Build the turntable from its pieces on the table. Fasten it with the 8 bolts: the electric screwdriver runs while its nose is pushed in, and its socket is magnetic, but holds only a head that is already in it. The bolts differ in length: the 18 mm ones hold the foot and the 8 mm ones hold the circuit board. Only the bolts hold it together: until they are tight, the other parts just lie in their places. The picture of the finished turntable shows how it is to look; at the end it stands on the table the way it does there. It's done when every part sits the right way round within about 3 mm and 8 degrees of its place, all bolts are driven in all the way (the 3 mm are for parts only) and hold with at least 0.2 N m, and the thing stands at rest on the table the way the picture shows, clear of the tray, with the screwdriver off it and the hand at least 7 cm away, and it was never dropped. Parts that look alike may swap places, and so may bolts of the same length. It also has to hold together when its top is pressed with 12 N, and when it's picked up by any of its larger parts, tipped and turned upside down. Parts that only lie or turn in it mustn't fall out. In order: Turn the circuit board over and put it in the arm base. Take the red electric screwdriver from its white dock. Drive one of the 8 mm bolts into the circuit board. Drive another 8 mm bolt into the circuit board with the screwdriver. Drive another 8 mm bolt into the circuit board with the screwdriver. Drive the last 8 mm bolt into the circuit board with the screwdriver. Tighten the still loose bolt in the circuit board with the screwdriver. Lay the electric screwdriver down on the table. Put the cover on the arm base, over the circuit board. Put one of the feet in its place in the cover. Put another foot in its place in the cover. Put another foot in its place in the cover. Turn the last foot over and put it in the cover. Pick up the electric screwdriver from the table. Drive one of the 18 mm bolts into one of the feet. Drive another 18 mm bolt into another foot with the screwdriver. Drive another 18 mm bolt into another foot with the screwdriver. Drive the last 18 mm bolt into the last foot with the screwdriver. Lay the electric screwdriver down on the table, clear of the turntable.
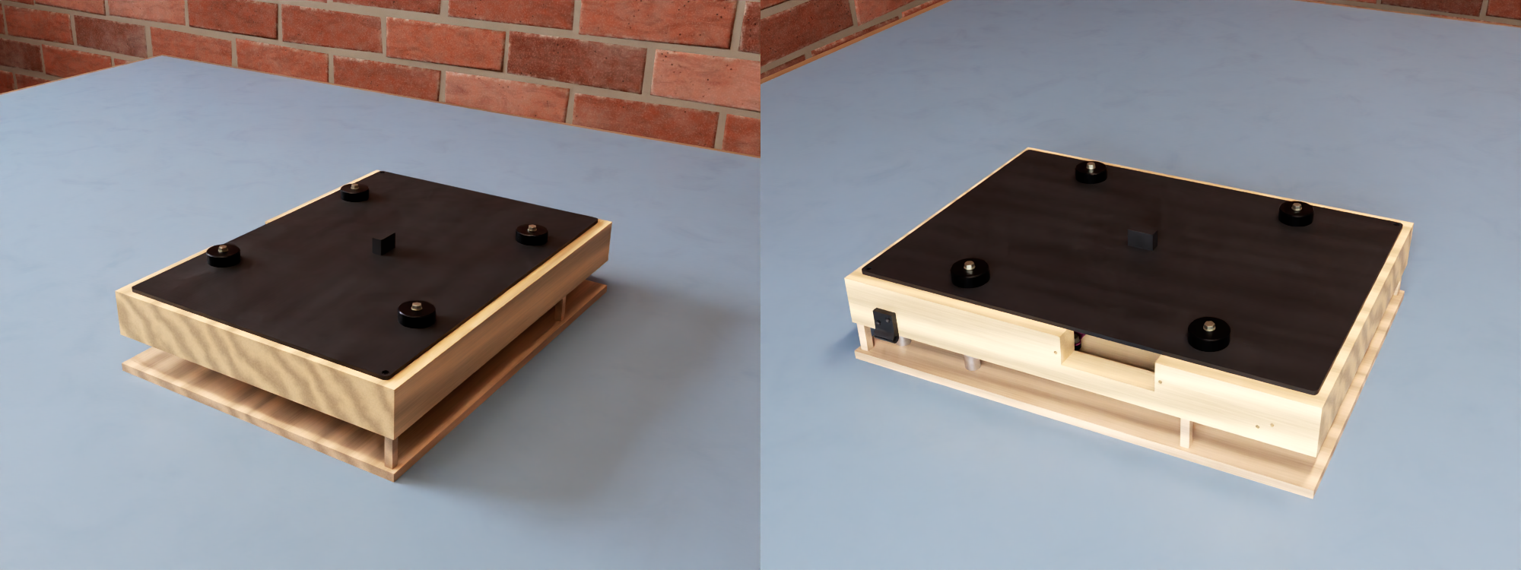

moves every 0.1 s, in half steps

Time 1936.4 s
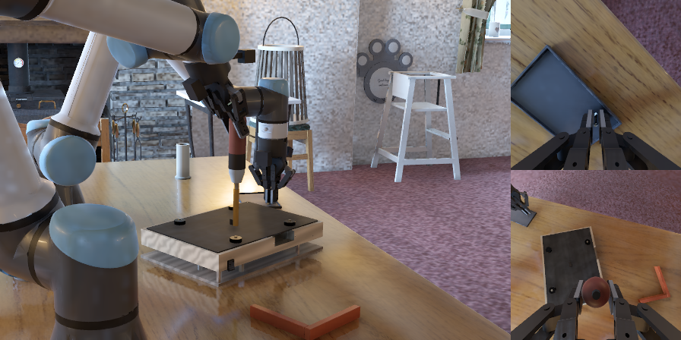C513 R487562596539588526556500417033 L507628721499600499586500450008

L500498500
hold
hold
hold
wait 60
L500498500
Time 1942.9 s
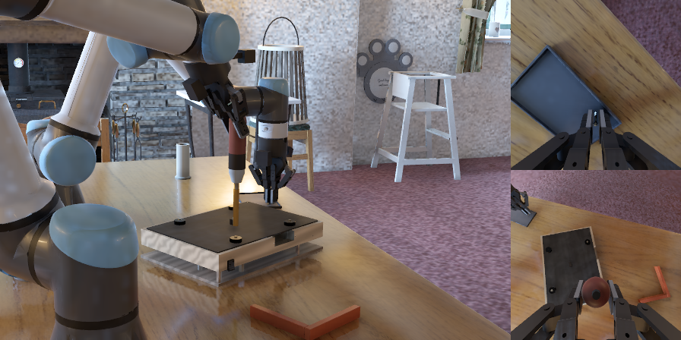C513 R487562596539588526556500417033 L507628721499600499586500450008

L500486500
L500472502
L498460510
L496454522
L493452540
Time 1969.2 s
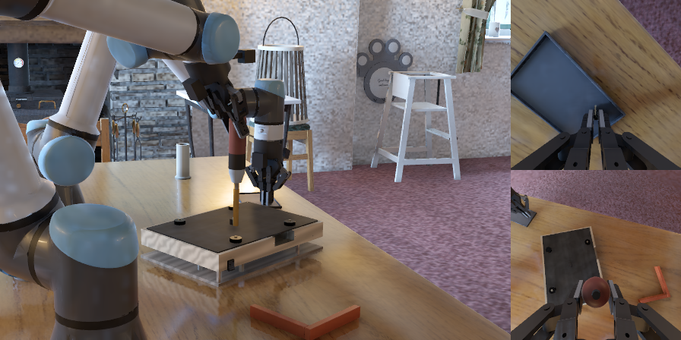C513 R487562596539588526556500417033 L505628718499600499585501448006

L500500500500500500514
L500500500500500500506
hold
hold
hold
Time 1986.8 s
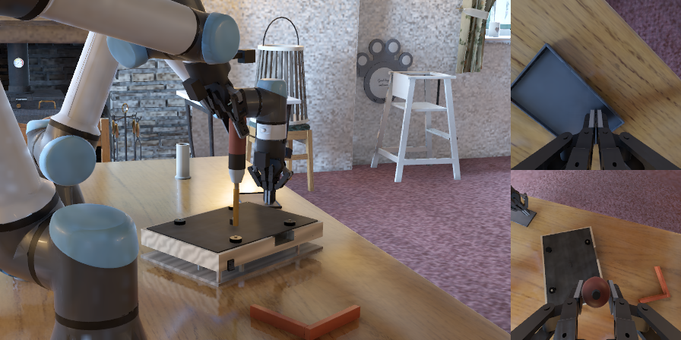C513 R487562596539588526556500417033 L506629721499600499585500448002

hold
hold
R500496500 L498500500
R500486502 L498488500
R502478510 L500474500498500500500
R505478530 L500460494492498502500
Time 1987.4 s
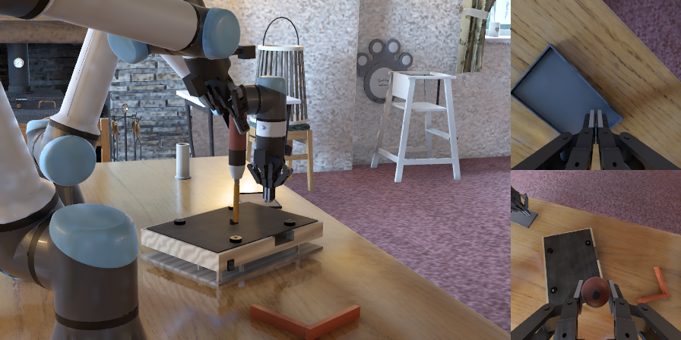C513 R487560596539588526557500417033 L506627721499600499585500448002

R509482552 L498456488484496504500
R511486570 L500466484476494506500
R512488582 L498480480470494507500
R516490586 L498486478466492509500
R516490588 L496488476464492511500
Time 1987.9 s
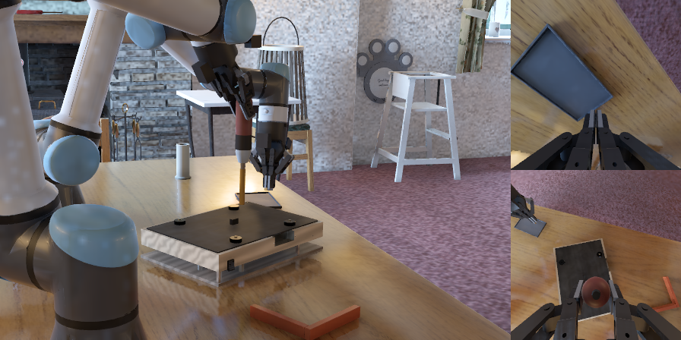C513 R490555616539589525556499417033 L506618716495597477588494453002

R516490590 L496490476464492511500
R516490590 L496490476464492511500
R516490590 L496488476464492511500
R516490588 L498488476464492511500
R516488588 L498488476464492513500
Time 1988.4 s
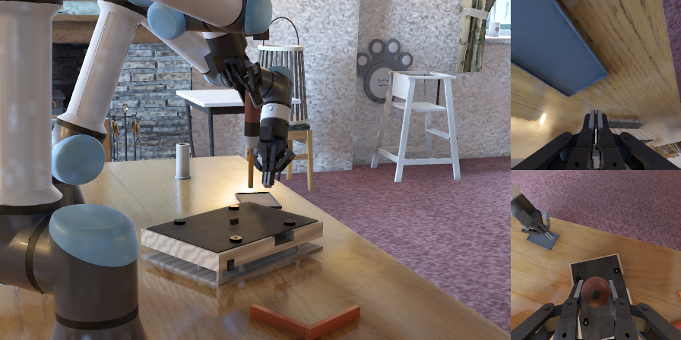C513 R494553641539589525556499417033 L505614709489584447592489463002

R516488588 L496488478464494513500
R516488588 L496488478464494513500
R516490588 L498488476464494513500
R516490588 L498488478466494515500
R514490584 L498488478466496515500
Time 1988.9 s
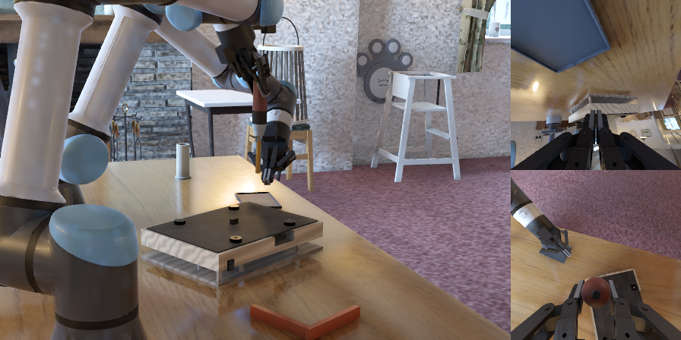C513 R498551666538589525556499417033 L504611703484561423596490473002

R513490572 L498488478464496515500
R511490558 L496488478464496515500
R507492542 L496488478464496515500
R504496526502500498500 L498488474466496515500
R502498512 L497490468466498515500
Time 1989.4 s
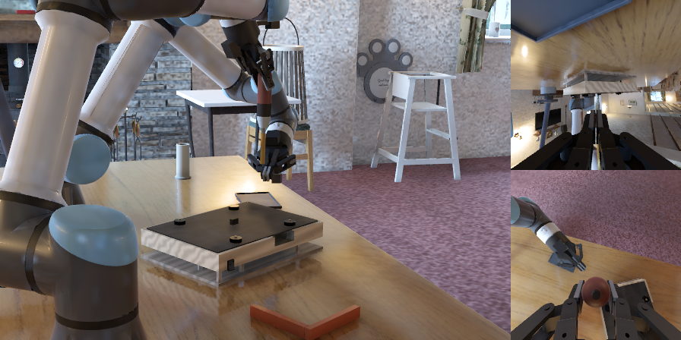C513 R501549680539588526556499417033 L504607697481532407598496479002

L493492460470498515500
L491496450476498512500
L491500448484500506500
L491504458
L493504472
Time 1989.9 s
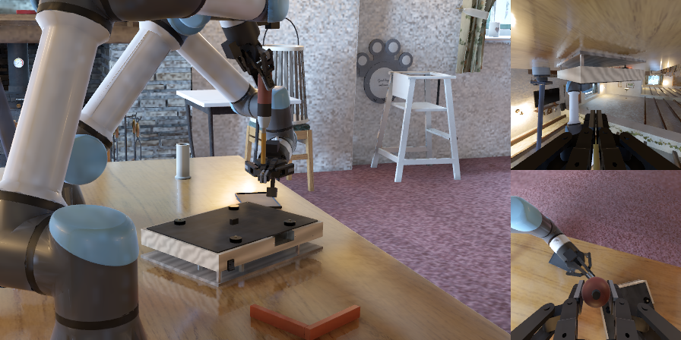C513 R501549680539588526556499417033 L502606685480513403598500480002

L496502486
hold
hold
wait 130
R498506500
R496518498
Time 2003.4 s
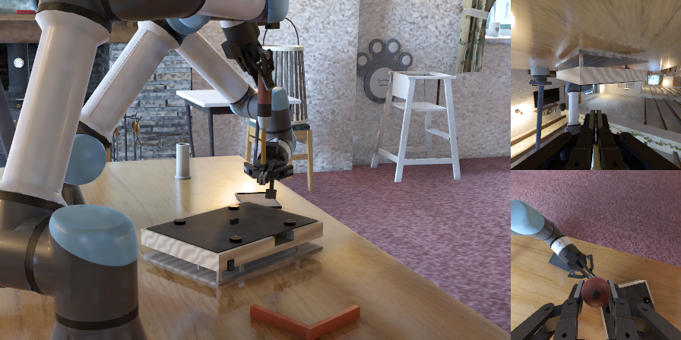C513 R501549680539588526556499417033 L501606683480513403598500480002

R496524496
R498522498
R502514500
R504510502
L500498500
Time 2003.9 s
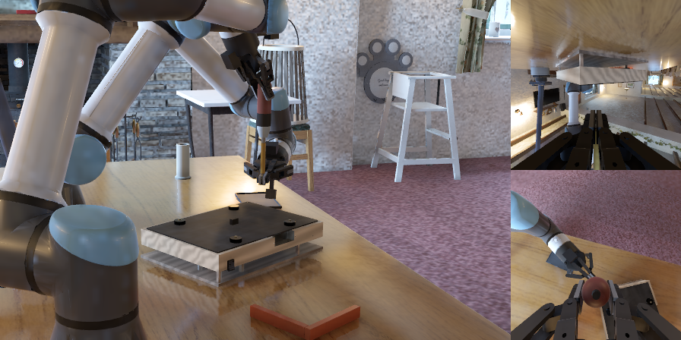C513 R501555680539588526556499417033 L501606683480513403598500480002

R496500502
R492498500
R494500496 L500500500
R498500492
R504500494
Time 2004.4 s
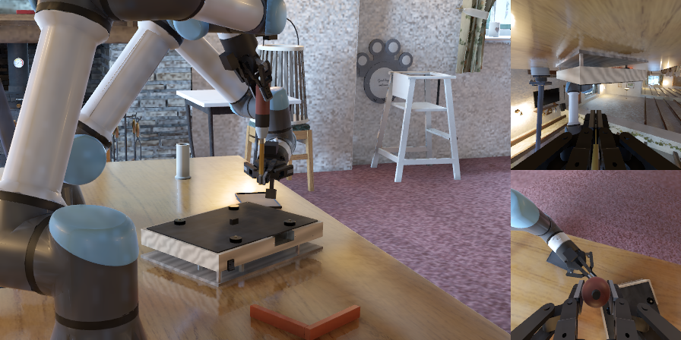C513 R500555679539588526556500417033 L501606683480513403598500480002

R506500500
R506500504
R502498506
R496498504
R494500500
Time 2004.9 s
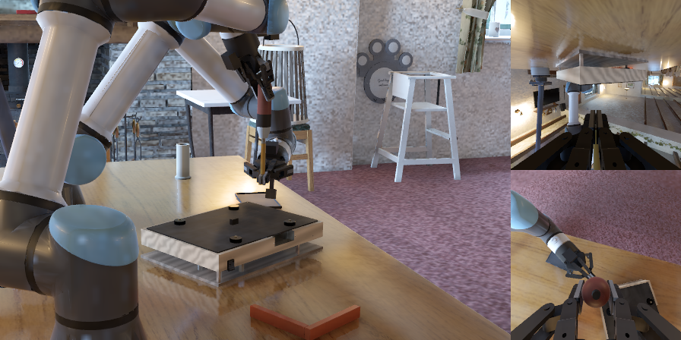C513 R501555680539588526556499417033 L501606683480513403598500480002

R494500496
R498500496
R502500498
R504500500
R504500502
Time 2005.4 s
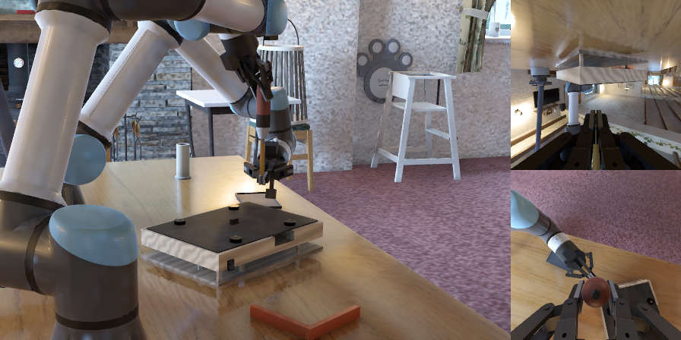C513 R500556680539588526556500417033 L501606683480513403598500480002

hold
R498500502
hold
R498500500
R500500498
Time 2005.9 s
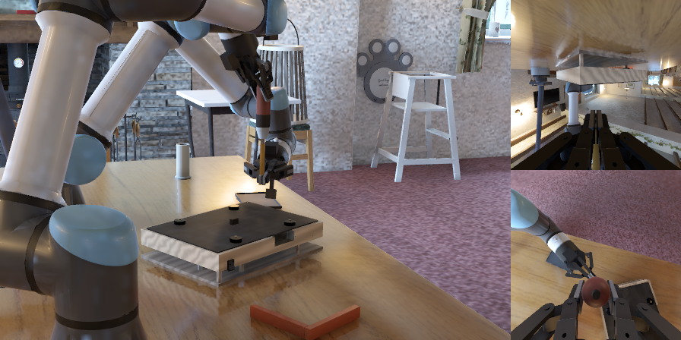C513 R500556680539588526556499417033 L501606683480513403598500480002

hold
hold
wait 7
L500500500498500502500
hold
hold
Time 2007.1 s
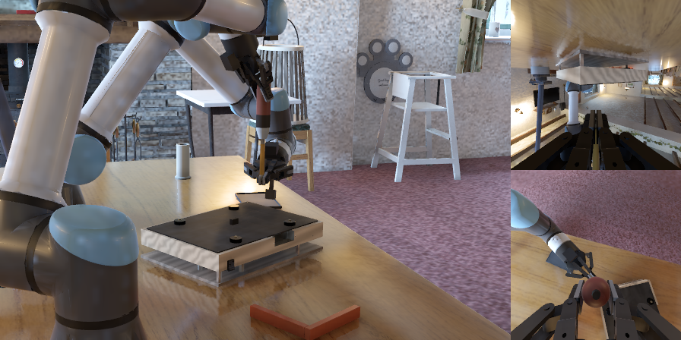C513 R500556680539588526556499417033 L501607683480512403598501480002

hold
hold
L500498500
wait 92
R500498500500486500500
R502498500500472500500
R502498498500464500500
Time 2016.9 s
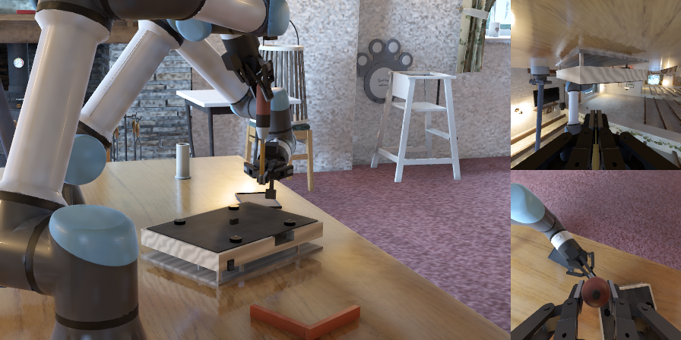C513 R500556680536588530565499424033 L501606683480512403598501480002

R500498498500462500500
R500498500500462500500
R500498500500462500500
R502498500500462500500
R502498500500462500500
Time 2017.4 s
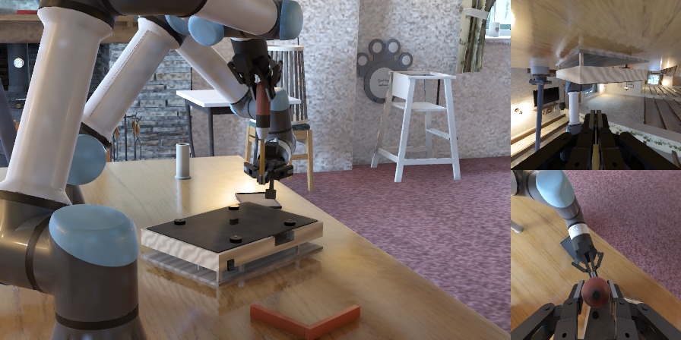C513 R500556680523588541588499452033 L501606683480512403598501480001

R500498498500462500500
R500498498500462500500
R500498500500462500500
R502498500500462500500
R502498500500464500500
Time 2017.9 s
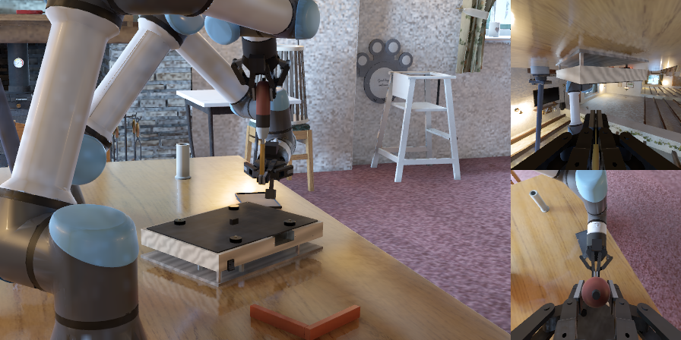C513 R500556680507588546599499486033 L501606683480512403598501480002

R502498498500462500500
R500496498500462500500
R500496500500464500500
R502496500500462500500
R502496500500462500500
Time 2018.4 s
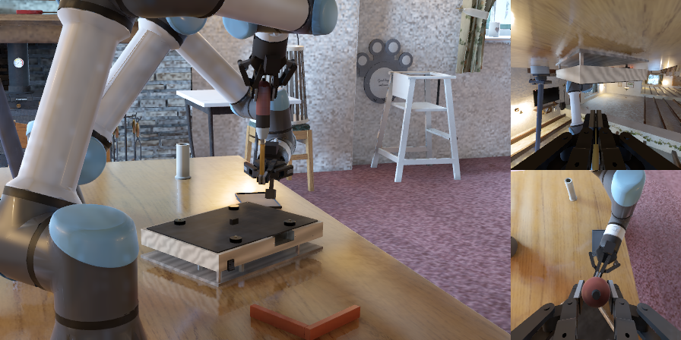C513 R501556680490588546597499522033 L501606683480512403598501480002

R502498500500476500500
hold
R500498500
hold
hold
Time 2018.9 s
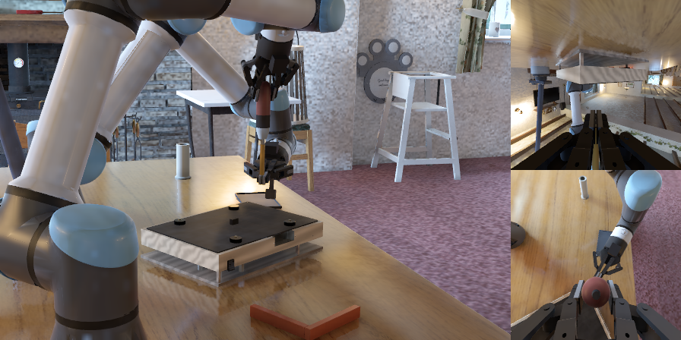C513 R501556680485588545595499533033 L501606683480512403598501480001

hold
hold
hold
hold
hold
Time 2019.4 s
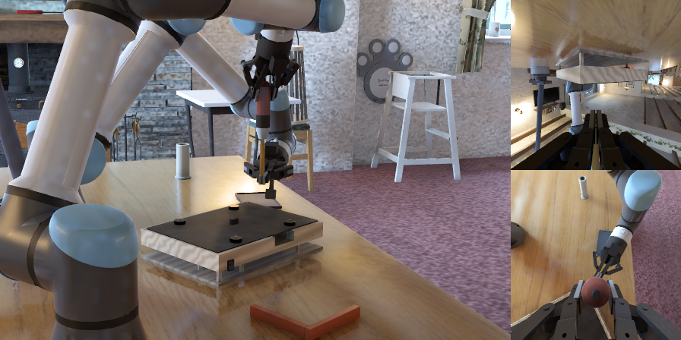C513 R501556680485588545595499533033 L501606683480512403598501480001

hold
hold
hold
hold
hold
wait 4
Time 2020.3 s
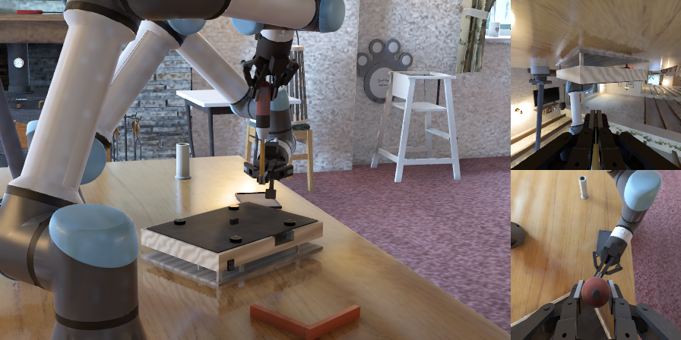C513 R501556680485588545595499533033 L501606683480512403598501480001

hold
hold
hold
hold
hold
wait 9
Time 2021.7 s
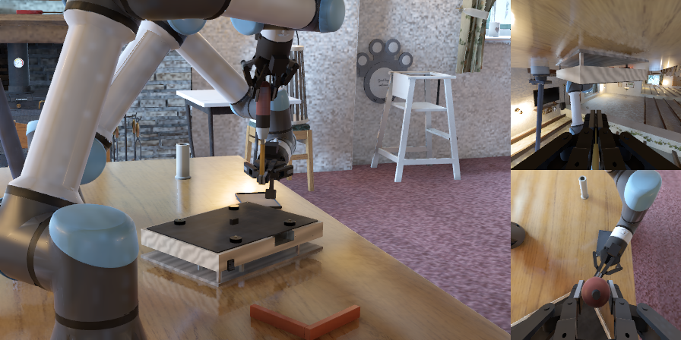C513 R501556680485588545595499533033 L501606683480512403598501480001

hold
hold
hold
hold
hold
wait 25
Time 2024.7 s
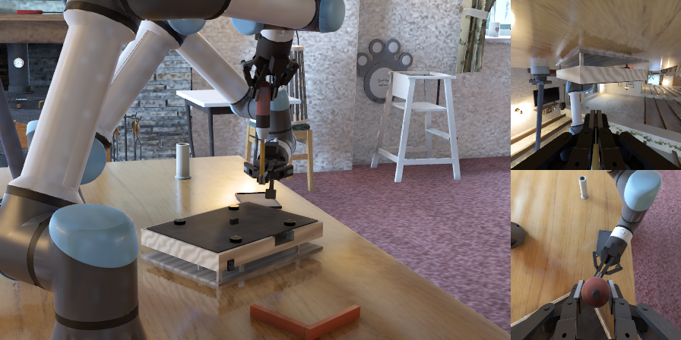C513 R501556680485588545595499533033 L501606683480512403598501480001

hold
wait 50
L500502500502500500514
L500502500502500500505
L500500500
hold
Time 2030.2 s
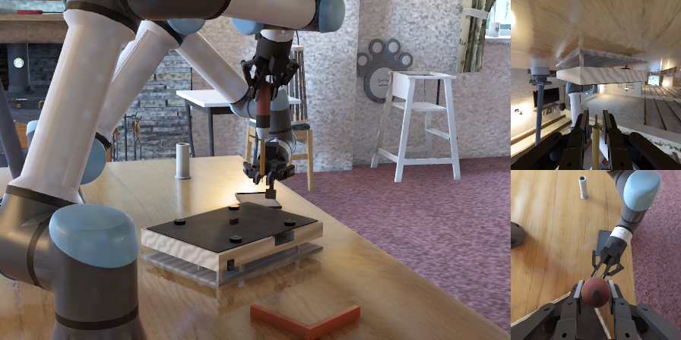C513 R501556680485588545595499533033 L501607683480513403598501480020

hold
hold
hold
hold
hold
hold
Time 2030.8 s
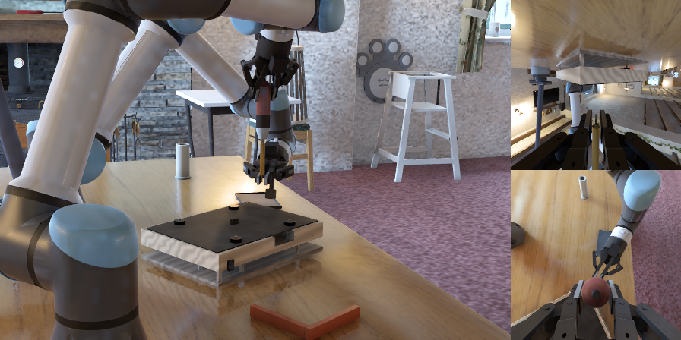C513 R501556680485588545595499533033 L501606683480513403598501480011

hold
hold
hold
hold
hold
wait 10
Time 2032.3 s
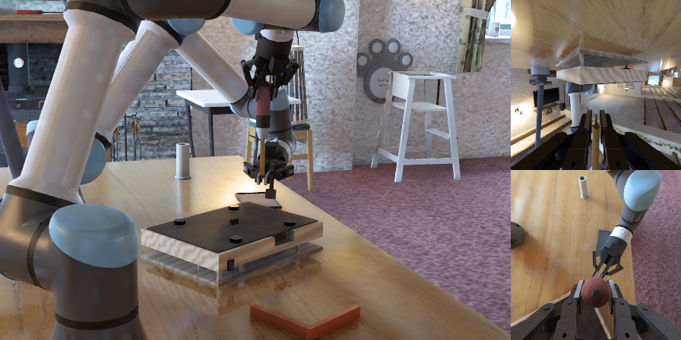C513 R501556680485588545595499533033 L501606683480513403598501480011

hold
hold
hold
hold
hold
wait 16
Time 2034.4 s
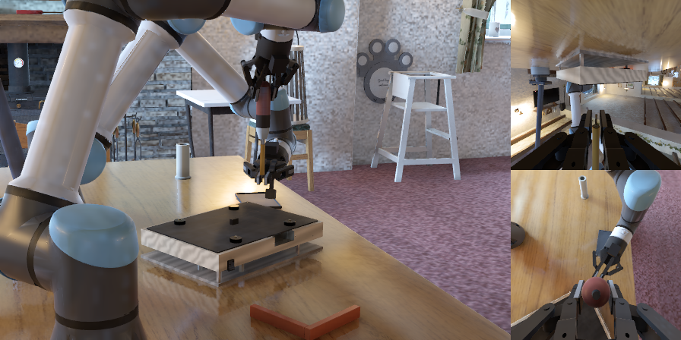C513 R501556680485588545595499533033 L501606683480513403598501480011

hold
hold
hold
hold
hold
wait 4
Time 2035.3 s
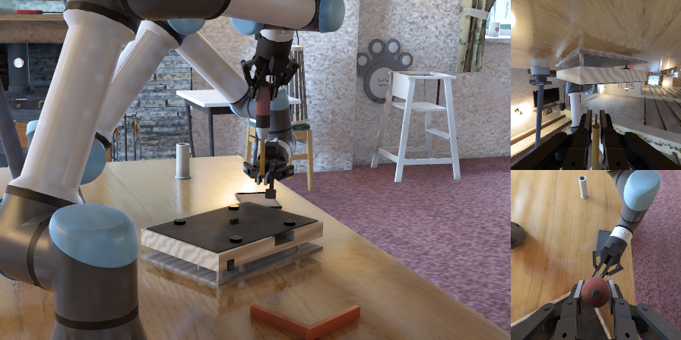C513 R501556680485588545595499533033 L501606683480513403598501480011

hold
hold
hold
hold
hold
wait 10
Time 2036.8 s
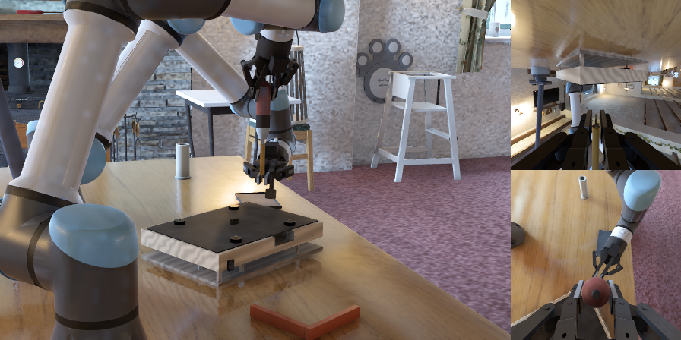C513 R501556680485588545595499533033 L501606683480513403598501480011

hold
hold
hold
hold
hold
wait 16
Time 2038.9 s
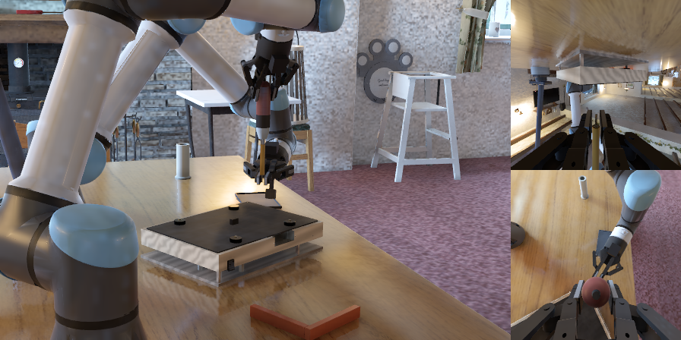C513 R501556680485588545595499533033 L501606683480513403598501480011

hold
hold
hold
hold
hold
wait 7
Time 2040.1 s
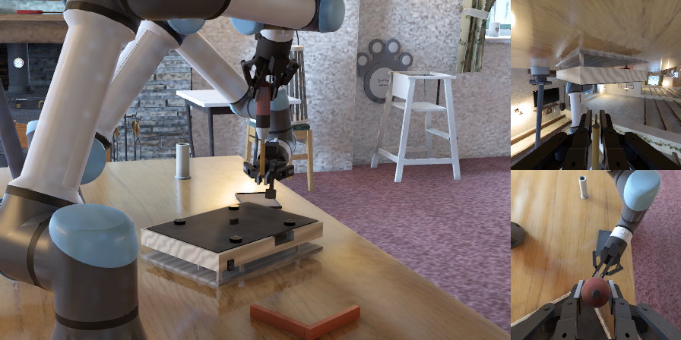C513 R501556680485588545595499533033 L501606683480513403598501480011

hold
hold
hold
hold
hold
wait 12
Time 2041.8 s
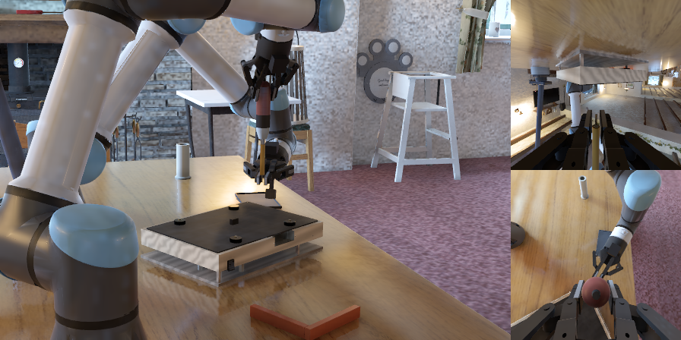C513 R501556680485588545595499533033 L501606683480513403598501480011

L500500502
R500488500 L504498512
R498476498 L506496526500500498504
R494472490 L501492536504500494500
R486478478 L495488538508502488500
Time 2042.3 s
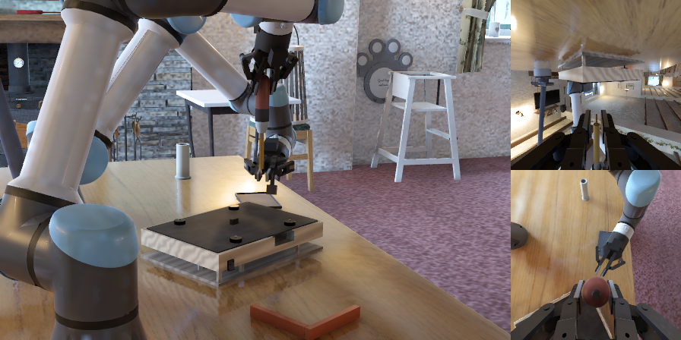C513 R500552678485588545595499533033 L501605689480515403598498480015

R477492462 L488484526510502484500
R469504445500498500500 L482484516514504480500
R463510435 L476482508518506476500
R457512429 L470480505520508474500
R459512431 L468480505523508472506
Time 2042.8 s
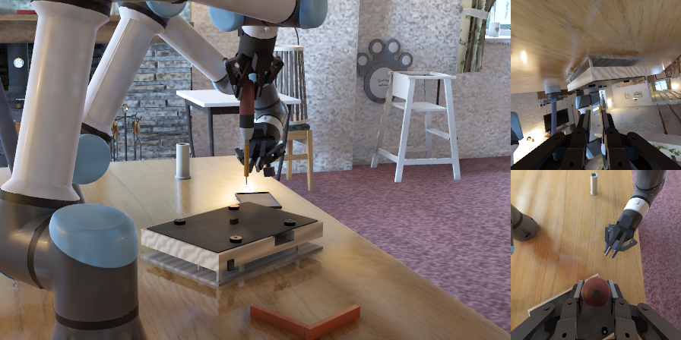C513 R490554662485588545594499533033 L495600693481534408595481473016

R463512437 L470478505523510472505
R473518451 L470478503523510472500
R483526470 L468480503523512472500
R492526486 L468480503522514474500
R498520496 L470478503524514476504
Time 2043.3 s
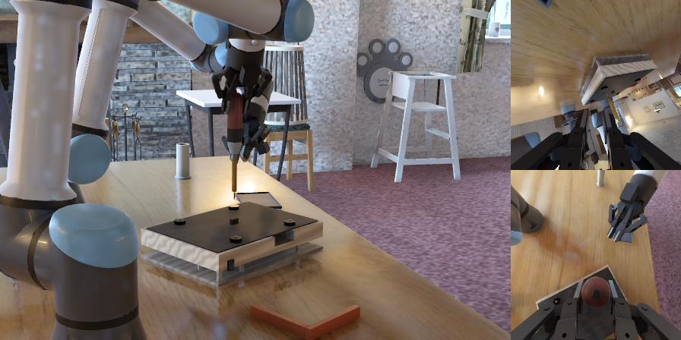C513 R485559653485588545594499533033 L487595693483554418585466460020

R500510500 L470480505524514476500
L470480505522516476505
L470478503522516476500
L470478503522518478500
L470478505524520480500
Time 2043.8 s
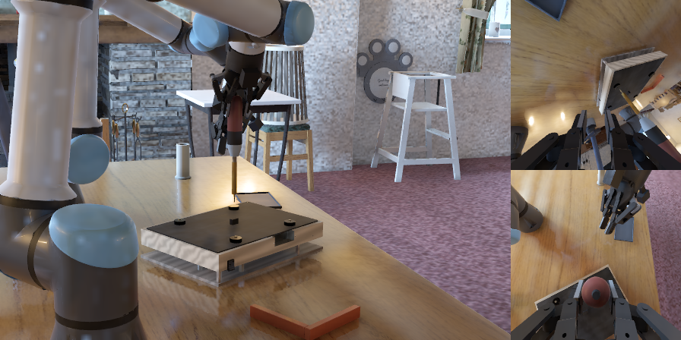C513 R485561653485588545594499533033 L479590695486574434569459440026

L470478505524520480504
L470476505524520480500
L470478505524520482500
L470478505524520482500
L470478505524522484504
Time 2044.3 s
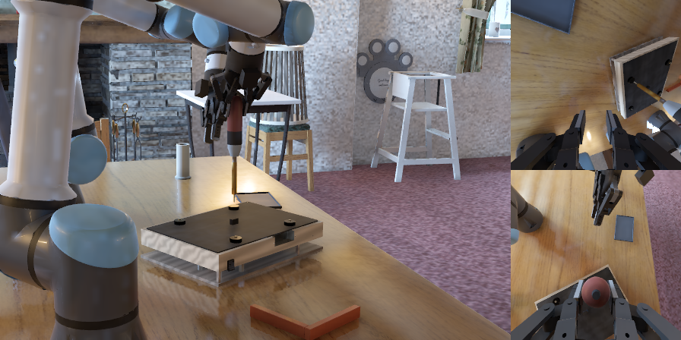C513 R485561653485588545594499533033 L469583696491590457546466418035

L468478505524522486500
L470478505524522486500
L470478503524524488500
L470478505526524488504
L470478505526524490500
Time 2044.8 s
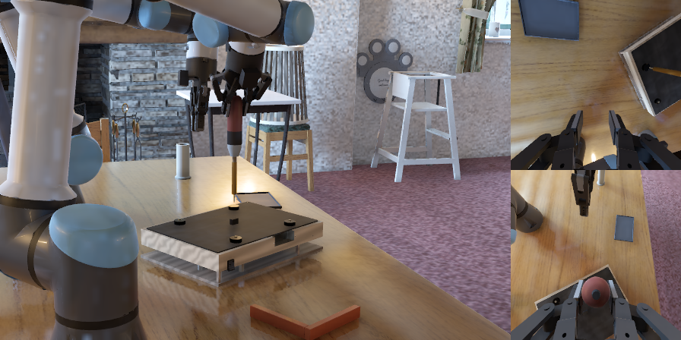C513 R485561653485588545594499533033 L461577698496598481523482404038

L470478505524522492500
L474480506522520494500
L480484504518516494500
L486490504514512496500
L490494502508508498505
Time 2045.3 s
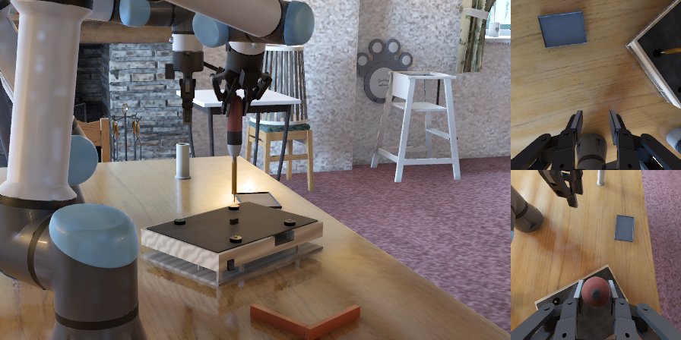C513 R485561653485588545594499533033 L455573699499600498507498400038

L494496500504504500500
hold
L500500500500500500497
hold
hold
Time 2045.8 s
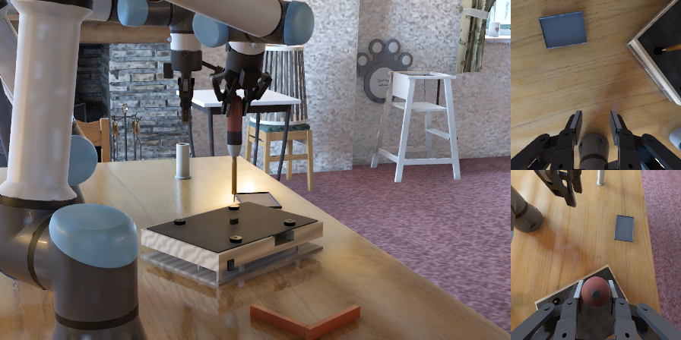C513 R485561653485588544594499533033 L455573699500600499505499400040

hold
hold
hold
hold
hold
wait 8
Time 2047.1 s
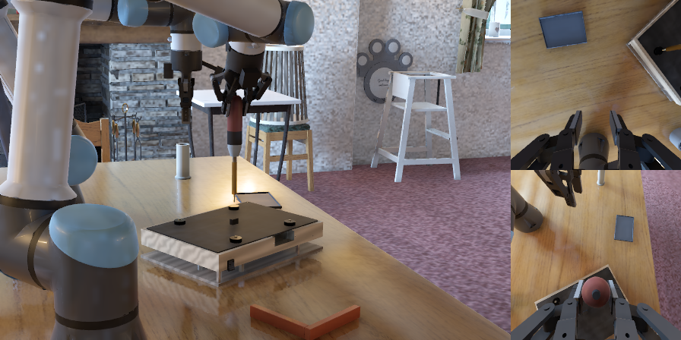C513 R485561653485588544594499533033 L455573699500600499506499400040

hold
hold
hold
hold
hold
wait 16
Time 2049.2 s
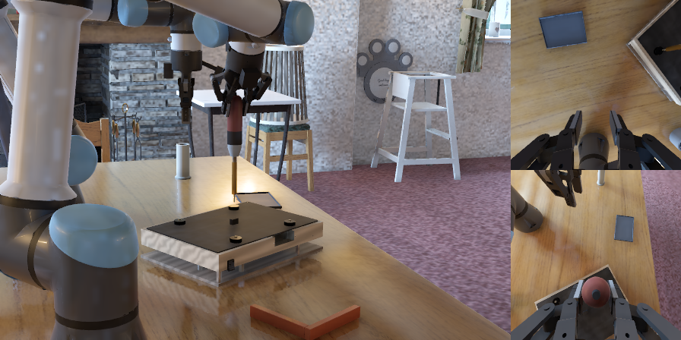C513 R485561653485588544594499533033 L455573699500600499506499400040

hold
hold
hold
hold
hold
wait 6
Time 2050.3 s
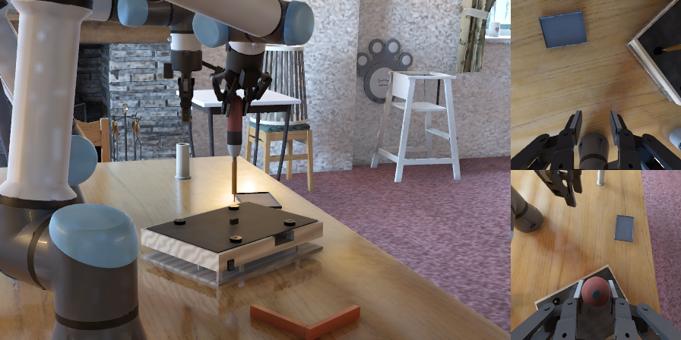C513 R485561653485588544594499533033 L455573699500600499506499400040

hold
hold
hold
hold
hold
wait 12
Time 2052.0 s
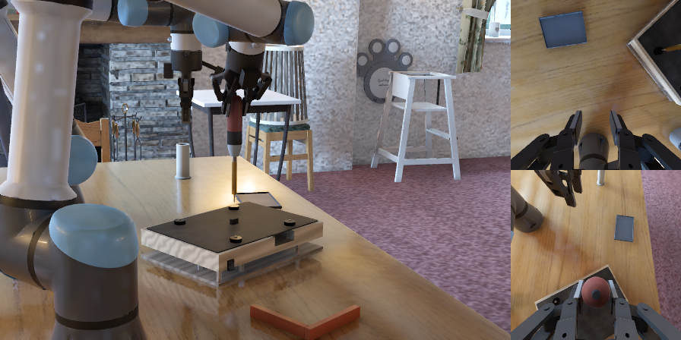C513 R485561653485588544594499533033 L455573699500600499506499400040

hold
hold
hold
hold
hold
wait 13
